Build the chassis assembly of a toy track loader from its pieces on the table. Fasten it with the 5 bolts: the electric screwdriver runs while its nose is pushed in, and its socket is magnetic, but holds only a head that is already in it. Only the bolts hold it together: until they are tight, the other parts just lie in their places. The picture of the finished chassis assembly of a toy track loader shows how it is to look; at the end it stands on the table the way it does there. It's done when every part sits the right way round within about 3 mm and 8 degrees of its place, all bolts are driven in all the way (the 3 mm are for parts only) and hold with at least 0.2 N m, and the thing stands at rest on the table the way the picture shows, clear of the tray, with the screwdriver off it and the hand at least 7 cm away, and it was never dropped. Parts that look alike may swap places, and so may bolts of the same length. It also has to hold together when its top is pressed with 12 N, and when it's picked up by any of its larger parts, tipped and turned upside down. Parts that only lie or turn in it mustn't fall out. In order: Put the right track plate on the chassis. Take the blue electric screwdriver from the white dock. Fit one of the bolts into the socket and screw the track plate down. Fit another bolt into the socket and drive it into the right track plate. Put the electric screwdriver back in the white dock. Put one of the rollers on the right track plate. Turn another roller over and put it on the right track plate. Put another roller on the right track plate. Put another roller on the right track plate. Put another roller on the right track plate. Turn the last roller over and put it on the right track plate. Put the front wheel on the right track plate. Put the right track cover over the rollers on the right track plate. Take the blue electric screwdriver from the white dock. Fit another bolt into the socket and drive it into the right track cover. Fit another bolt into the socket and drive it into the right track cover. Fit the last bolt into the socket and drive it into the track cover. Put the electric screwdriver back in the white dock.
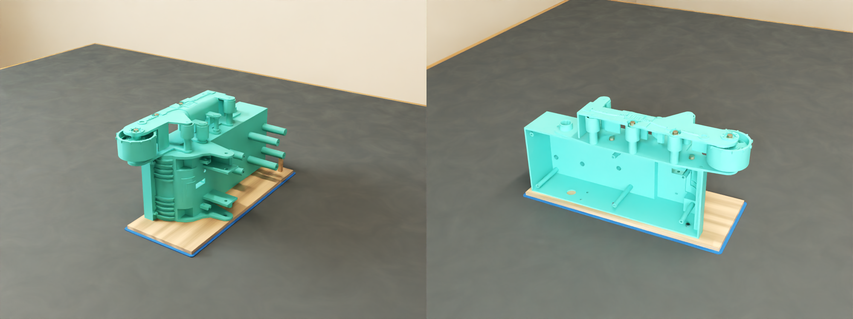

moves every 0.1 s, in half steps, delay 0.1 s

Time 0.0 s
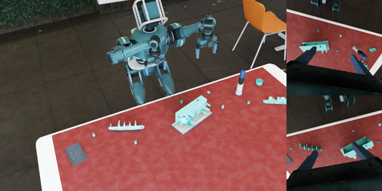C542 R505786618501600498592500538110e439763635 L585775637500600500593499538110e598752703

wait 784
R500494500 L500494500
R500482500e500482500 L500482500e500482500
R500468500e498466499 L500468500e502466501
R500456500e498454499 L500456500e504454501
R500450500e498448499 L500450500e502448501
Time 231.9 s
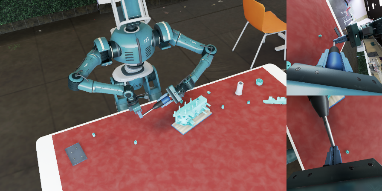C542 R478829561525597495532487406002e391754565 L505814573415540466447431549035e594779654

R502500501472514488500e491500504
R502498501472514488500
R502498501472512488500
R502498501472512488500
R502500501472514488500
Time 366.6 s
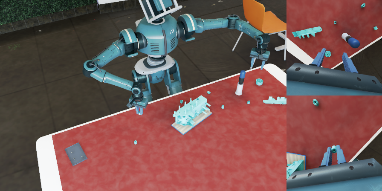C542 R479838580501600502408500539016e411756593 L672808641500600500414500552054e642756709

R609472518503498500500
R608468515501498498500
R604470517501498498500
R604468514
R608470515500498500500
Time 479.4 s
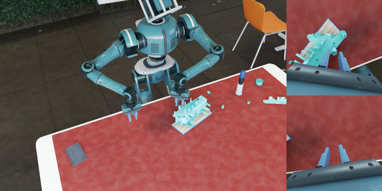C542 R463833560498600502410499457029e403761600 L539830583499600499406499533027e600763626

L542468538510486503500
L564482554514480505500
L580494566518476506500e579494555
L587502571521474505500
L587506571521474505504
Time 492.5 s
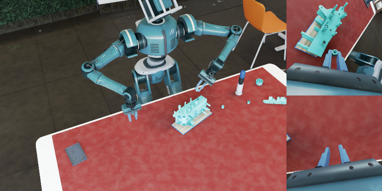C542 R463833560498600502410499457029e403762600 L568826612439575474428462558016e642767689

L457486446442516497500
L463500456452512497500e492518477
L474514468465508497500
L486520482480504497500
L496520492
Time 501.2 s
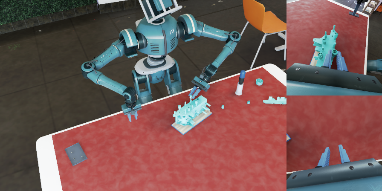C542 R463833560498600502410499457029e403761600 L557828598436557449437499578016e639774683

L500508500
L500506500
L500508500
L500510500
L500510500
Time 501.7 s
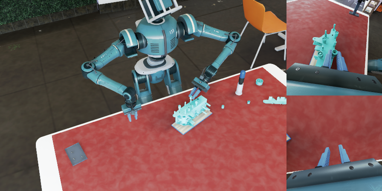C542 R463833560498600502410499457029e403761600 L557830598436557449437499578016e639776683

L500510500
L500510500
L500510500
L500508500
L500508500
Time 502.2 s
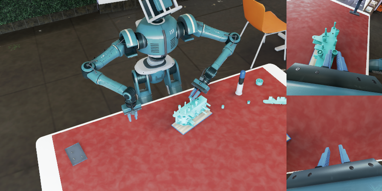C542 R463833560498600502410499457029e403761600 L557832598436557449437499578016e638776682

L500506500
hold
hold
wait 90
L502502501500500500515
L502502501500500500511
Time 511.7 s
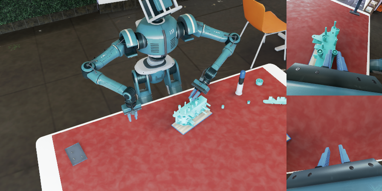C542 R463833560498600502410499457029e403761600 L557833598436557449437499578016e638777682

hold
hold
hold
L505496504
L514492508502500497500
L535490516510498493500
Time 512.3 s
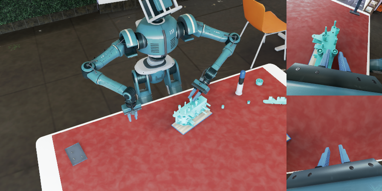C542 R463833560498600502410499457029e403761600 L558833598436557449437499578027e638777683

L558494523518496486500
L588504525529492474500
L608516522536490467505
L615526515542490464500
L616534508543488462500e501476476
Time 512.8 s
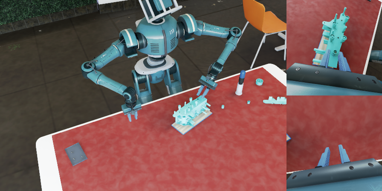C542 R463833560498600502410499457029e403761600 L579834604452579461432495573032e641768689

Re500502500 L614544507542486459497
L610554506540486460500e494494451
L601564507538486461500
L589566503533488462500
L565568506525490469500
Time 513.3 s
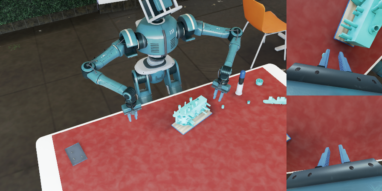C542 R463833560498600502410499457029e403761600 L606846606483598487423495563029e640766680

L541560505517494480500
L521544505508498489500
L508528503
hold
hold
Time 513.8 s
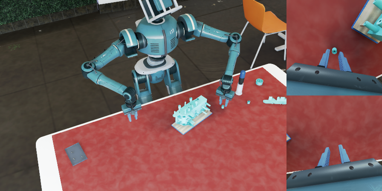C542 R463833560498600502410499457029e403761600 L616859608500600501419500559029e637771672

hold
L500500500
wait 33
L500502500
L500504500
L499508502
L499514502
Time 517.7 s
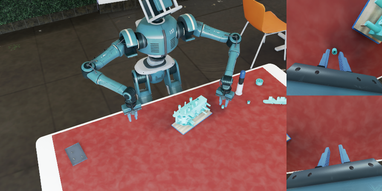C542 R463833560498600502410499457029e403761600 L616860608500600500419500559029e637771672

L499518502
L499520502
L500516500
L500510500
hold
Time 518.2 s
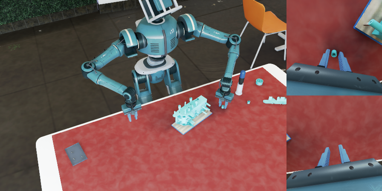C542 R463833560498600502410499457029e403761600 L616864608500600500419500559029e636773671

hold
L500502500500498500471
hold
hold
hold
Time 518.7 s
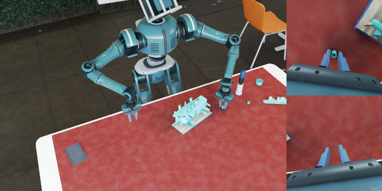C542 R463833560498600502410499457029e403761600 L616865608500600500419500558020e636773671

hold
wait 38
L502496501
L502488501
L497474498
L489456492
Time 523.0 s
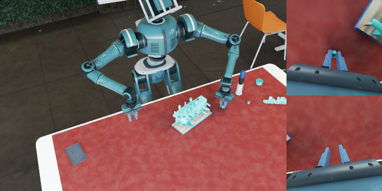C542 R463833560498600502410499457029e403761600 L616863608500600500419500558016e637772672

L476438485
L461422479
L446414475
L435414470
L426420466e485470452
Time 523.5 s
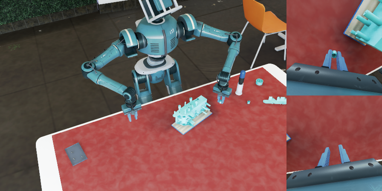C542 R463833560498600502410499457029e403761600 L608847604500600500419500558016e637767669

L421432459
L415442457500498500500
L409448455
L405456453
L405464450
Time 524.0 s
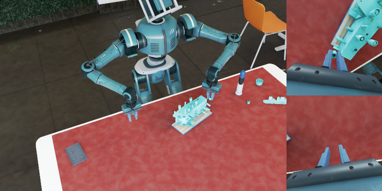C542 R463833560498600502410499457029e403761600 L587829594500600500418500558016e630762654

L402472451
L402476451
L401484452499498502500
L403496454
L414508459
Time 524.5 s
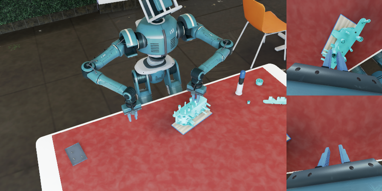C542 R463833560498600502410499457029e403761600 L558822580500600500418500557016e609760631

L435520470
L460524480
L483522490
L495516496
L501510498
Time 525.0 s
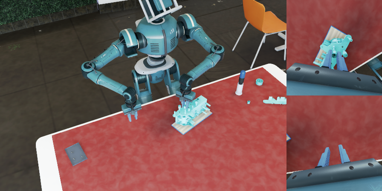C542 R463833560498600502410499457029e403761600 L546826574500600500418500557016e600763626

L503506500
hold
L500502500
L500502500
hold
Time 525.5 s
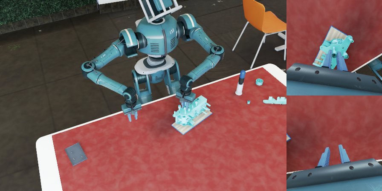C542 R463833560498600502410499457029e403761600 L546828573500600500418500557016e600764626

L502500501
hold
hold
hold
hold
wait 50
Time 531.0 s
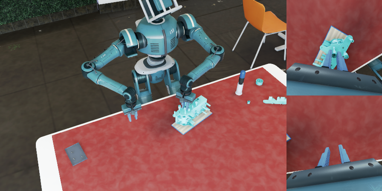C542 R463833560498600502410499457029e403761600 L547828574500600500418500557016e600764626

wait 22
L500504500
L500506503
L500508503
L500508500
L501508498
L500508500
